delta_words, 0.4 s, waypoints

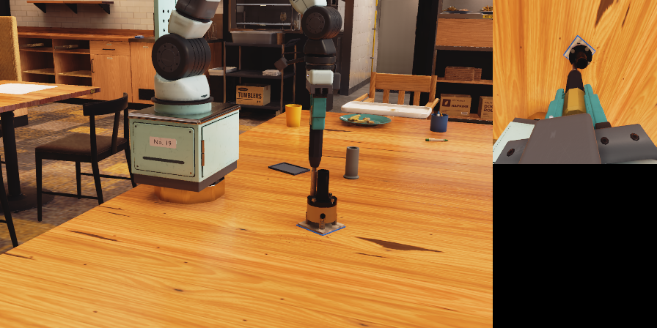R 166 250 1266, 0 100 0, 0 0 -100, 30. Camera 498, 0 27 96, 100 -1 0

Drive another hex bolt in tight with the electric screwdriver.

R right 1 up 13 away 2 tipaway 0 close 30
